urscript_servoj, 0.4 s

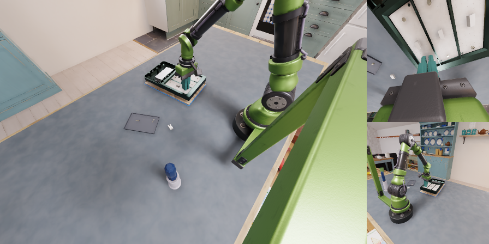R joints -12 21 -6 116 -6 51 -6, 364 53 70, -1 5 -100, -11 -99 -5, 6. Camera 27 448 533, 36 -41 -84, -75 -67 0
servoj([-0.2039, 0.3678, -0.1034, 2.0240, -0.1027, 0.8850, -0.1094])
rq_move(238)

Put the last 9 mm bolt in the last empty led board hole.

servoj([-0.2028, 0.3743, -0.1041, 2.0200, -0.1040, 0.8840, -0.1096])
rq_move(255)
